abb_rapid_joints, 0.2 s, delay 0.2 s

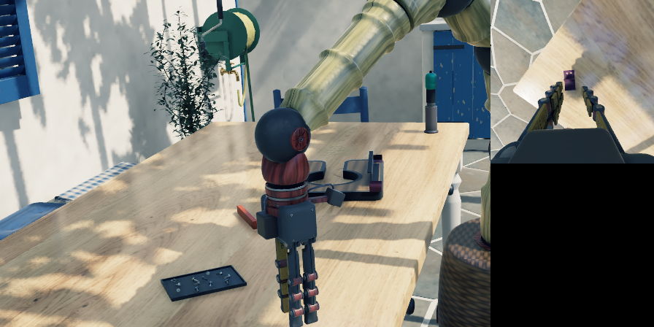R joints -58 16 29 78 0 58 14, 358 528 69, 0 -1 -100, 71 -71 1, 42. Torso joints 18. Base. Camera 20 1516 591, 36 -89 -26, -93 -36 -8
MoveAbsJ [-58.3,15.5,28.9,77.7,-0.5,58.2,13.5], vmax, fine, tool0;
g_MoveTo 41.5;
Set_torso [17.7];
Set_base [0.0,0.0,0.0];

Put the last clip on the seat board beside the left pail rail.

MoveAbsJ [-58.5,16.1,29.6,77.9,-0.6,56.2,13.2], vmax, fine, tool0;
